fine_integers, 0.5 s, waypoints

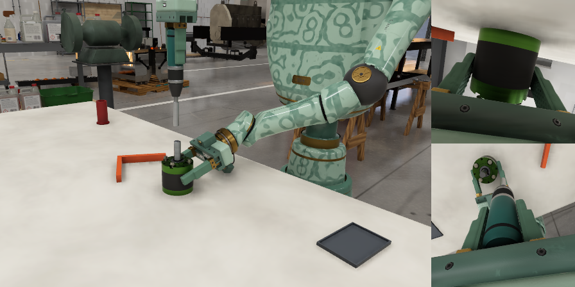R 528 -82 295, 0 0 -100, -24 -97 0, 35. L 557 -40 42, 91 -16 -37, 18 98 0, 72. Base. Camera 1001 544 367, -66 -68 -33, -73 69 3
52845,-8241,29543,31150,-3792,-27,3517,55695,-3998,4178,1779,19449,-1149,7249,0,0,0

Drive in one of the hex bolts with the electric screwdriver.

53270,-5657,25434,31136,-3768,29,0,55630,-4088,4153,1832,19454,-1155,6222,-22,25,-1
